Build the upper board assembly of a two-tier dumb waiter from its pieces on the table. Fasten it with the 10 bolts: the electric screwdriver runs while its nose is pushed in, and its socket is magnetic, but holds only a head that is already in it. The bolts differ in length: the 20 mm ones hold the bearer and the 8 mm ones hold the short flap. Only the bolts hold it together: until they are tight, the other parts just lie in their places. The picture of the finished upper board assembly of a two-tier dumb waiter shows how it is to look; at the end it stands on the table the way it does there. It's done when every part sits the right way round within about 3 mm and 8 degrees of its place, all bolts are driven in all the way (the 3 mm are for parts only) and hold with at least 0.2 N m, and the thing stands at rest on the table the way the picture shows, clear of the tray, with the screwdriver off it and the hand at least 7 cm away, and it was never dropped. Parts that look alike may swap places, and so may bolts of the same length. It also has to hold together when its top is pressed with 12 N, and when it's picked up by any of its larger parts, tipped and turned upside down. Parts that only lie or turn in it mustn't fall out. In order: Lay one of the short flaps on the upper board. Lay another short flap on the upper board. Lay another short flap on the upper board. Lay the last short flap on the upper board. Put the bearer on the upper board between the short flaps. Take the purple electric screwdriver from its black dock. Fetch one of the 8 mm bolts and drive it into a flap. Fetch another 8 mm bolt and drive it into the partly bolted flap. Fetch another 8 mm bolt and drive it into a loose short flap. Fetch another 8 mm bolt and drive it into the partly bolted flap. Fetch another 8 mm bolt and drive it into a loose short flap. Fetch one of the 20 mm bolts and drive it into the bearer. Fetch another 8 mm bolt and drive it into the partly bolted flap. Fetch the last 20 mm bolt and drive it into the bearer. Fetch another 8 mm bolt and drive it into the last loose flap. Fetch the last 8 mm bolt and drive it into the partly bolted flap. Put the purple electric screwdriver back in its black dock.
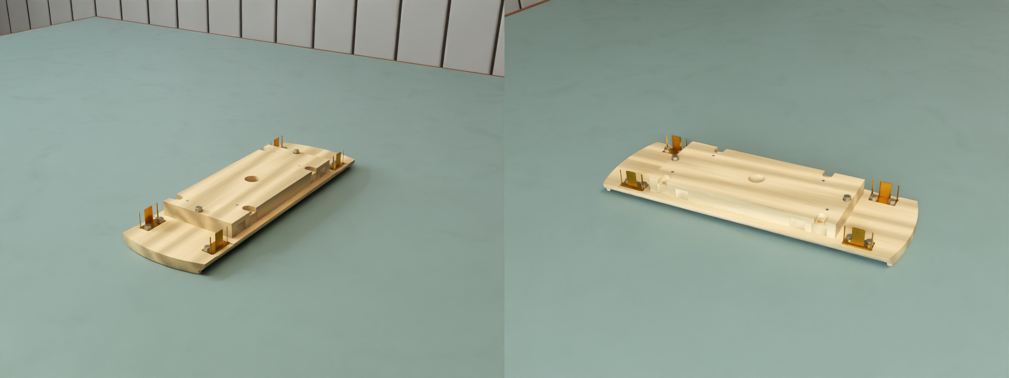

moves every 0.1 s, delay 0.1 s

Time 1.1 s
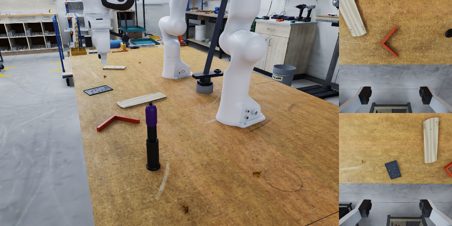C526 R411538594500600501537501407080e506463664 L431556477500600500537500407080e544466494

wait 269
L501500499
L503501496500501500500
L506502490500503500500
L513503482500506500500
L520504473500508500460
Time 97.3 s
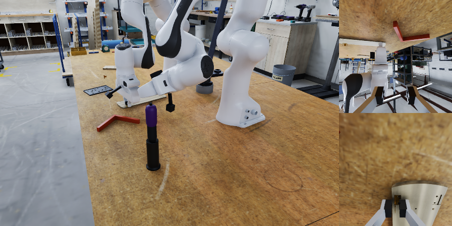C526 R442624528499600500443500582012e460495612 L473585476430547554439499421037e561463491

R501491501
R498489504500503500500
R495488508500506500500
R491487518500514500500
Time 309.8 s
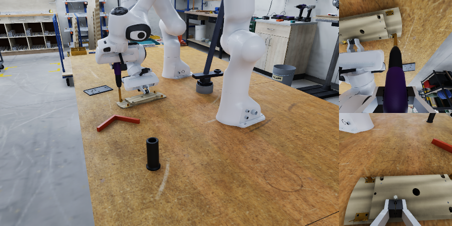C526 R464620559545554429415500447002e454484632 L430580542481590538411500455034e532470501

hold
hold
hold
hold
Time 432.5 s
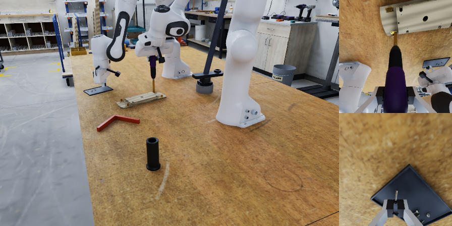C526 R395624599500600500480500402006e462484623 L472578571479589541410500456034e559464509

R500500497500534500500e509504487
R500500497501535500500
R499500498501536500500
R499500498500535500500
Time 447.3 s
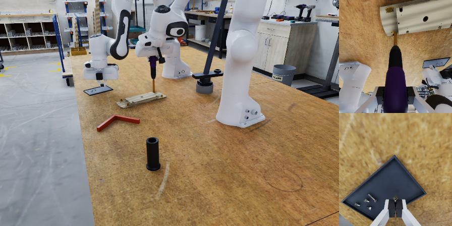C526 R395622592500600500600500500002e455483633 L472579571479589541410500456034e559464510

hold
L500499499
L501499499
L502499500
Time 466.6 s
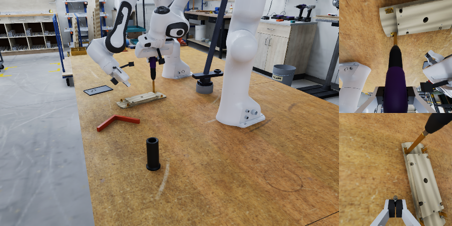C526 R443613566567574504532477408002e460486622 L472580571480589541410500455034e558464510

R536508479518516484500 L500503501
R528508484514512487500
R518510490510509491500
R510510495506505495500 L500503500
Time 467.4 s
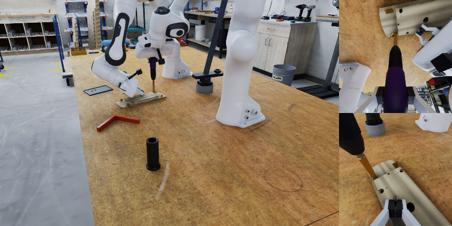C526 R459620556584555503504500400002e456496615 L472580571480589541410500455034e557464510

R500502501
L500503500
hold
hold
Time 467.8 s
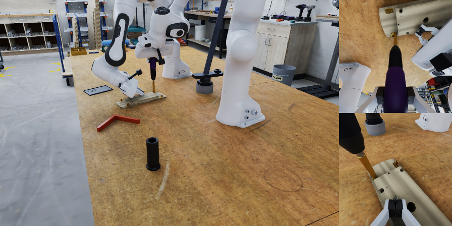C526 R459620556584555503504500400002e456495615 L472580571480589541410500456034e557464510

hold
L500503501
hold
L500503501
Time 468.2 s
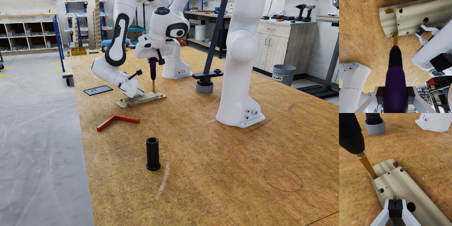C526 R459620556584555503504500400002e456495615 L472580571480589541410500456034e557464510

hold
hold
L500503500
hold
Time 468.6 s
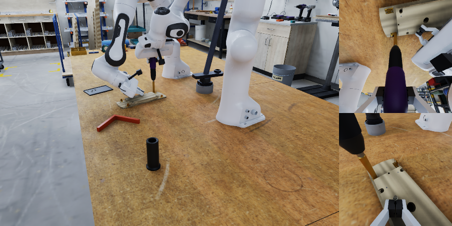C526 R459620556584555503504500400002e456495615 L472580571480589541410500456034e557464510

hold
hold
hold
L501502501
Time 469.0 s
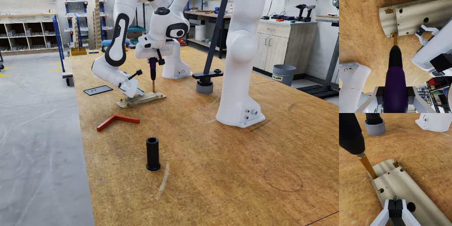C526 R459620556584555503504500400002e456495615 L472580571480589541410500456034e557464510

L501501501
L501499501
L500498500
L500498500
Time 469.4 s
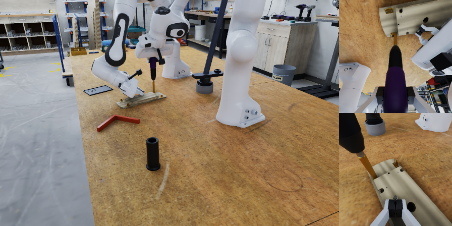C526 R459620556584555503504500400002e456495615 L472580571479589541410500455034e558464510

hold
hold
hold
hold
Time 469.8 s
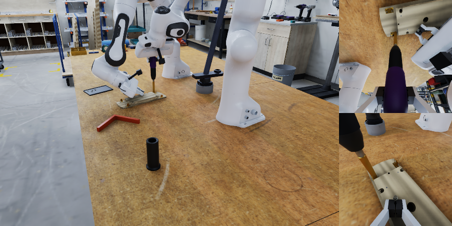C526 R459620556584555503504500400002e456495615 L472580571479589541410500456034e558464510

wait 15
L500498500
L500497500
L500495501
L500493501
L500489500
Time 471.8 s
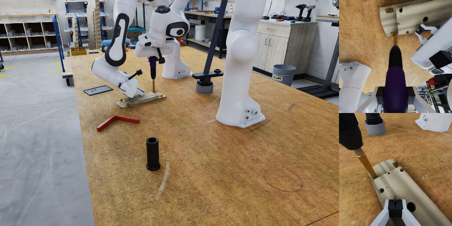C526 R459620556584555503504500400002e456495615 L472578571479589541410500456034e559464509

R500500500 L499485499
R500497501 L499483499
R500494501 L500486499
R498491501500504501500 L500491500
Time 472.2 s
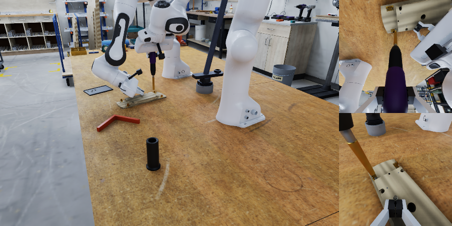C526 R459619557584555503504500400002e457495615 L472572571479589542410500456034e566464508

R497490502499508502500
R495491504497515502500
R494493505496521502500
R491493507495527501500
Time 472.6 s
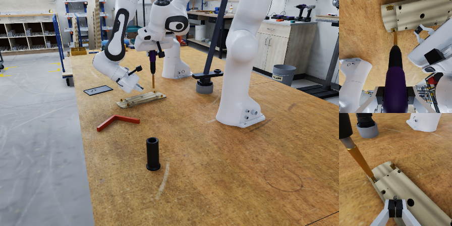C526 R457615558581557484482496402002e459488621 L472571571479588542410500456034e566464508

R489492508494531499500
R488492509493532496500
R488493509492530493500
R488493510490528489500 L496497499
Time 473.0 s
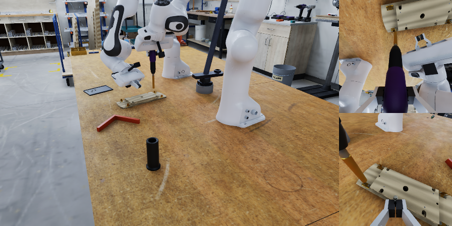C526 R453612562566549443440489421002e459482630 L472571571479588542410500456034e566464508

R488492510488527485500 L491493499
R488493509486525483500 L482486499
R489495509486522482500e478513507 L474479498
R492498507488515485500 L465474496
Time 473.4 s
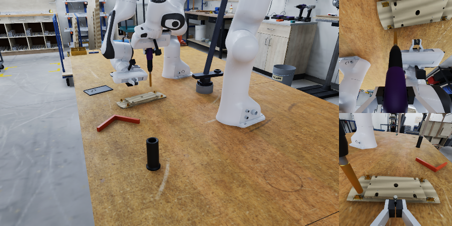C526 R448609566547523415413495451002e452484635 L465566570480589541410500456034e564464508

R495500505491509489500 L459472495
R498502502495505494500 L461476496
L469482497
R500501500 L480492499
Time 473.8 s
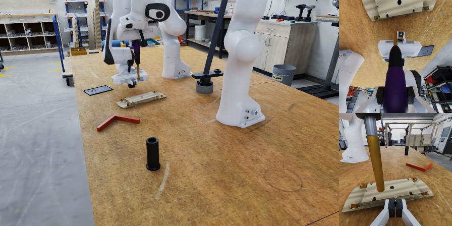C526 R447609567540511409409500460002e447488636 L449556569480589541410500456034e557464507

R500501500 L489500499
L496504499
L498503500
L500502500
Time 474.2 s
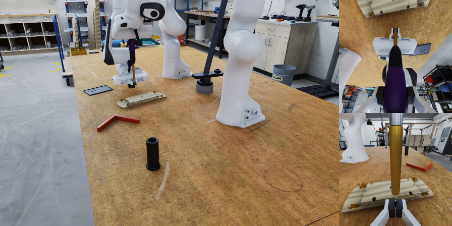C526 R447610567540511409409500459002e447488636 L445558569479589542410500456034e553464507

R500500500500500499500
hold
hold
hold
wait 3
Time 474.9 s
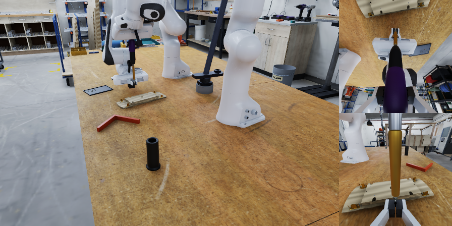C526 R447610567541511409409500459002e447488636 L446558569479588542410500456034e553464507

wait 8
L500500500
L500502499
L500503499
L501503499
L501503500
L500502500
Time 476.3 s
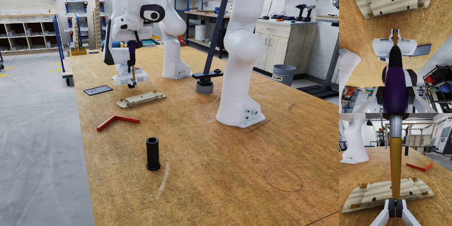C526 R447610567541511409409500459002e447488636 L446559568479589542410500456034e553464507

L499502500
L499501500
hold
hold
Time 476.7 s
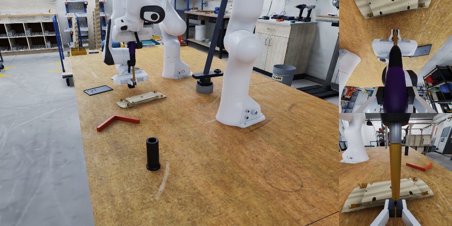C526 R447610567540511409409500459002e447488636 L446560568479589542410500456034e552465507

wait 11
L500501500
L500502500
L500503500
L500504501
L500505501
L500505501
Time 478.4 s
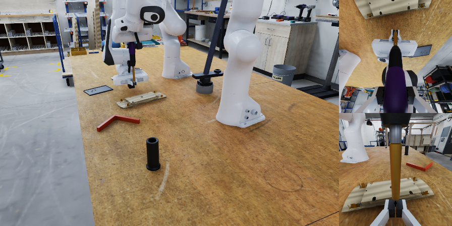C526 R446610567540511409409500459002e447488636 L446561569479589541410500455034e551465507

L499505501
hold
hold
R501498500
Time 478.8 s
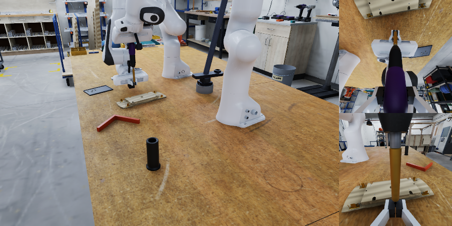C526 R446610567540511409409501459002e447488636 L445561569480589541411500455034e551465507

hold
L500501500
L500500499
L501499499
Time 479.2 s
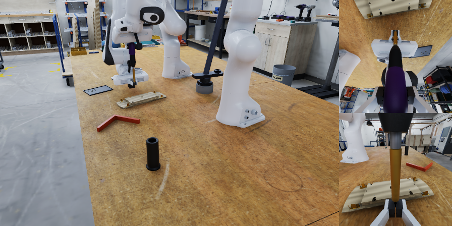C526 R447610567540511409409500459001e447488636 L446561569480589542410501455034e551465507

L501499499
hold
hold
hold
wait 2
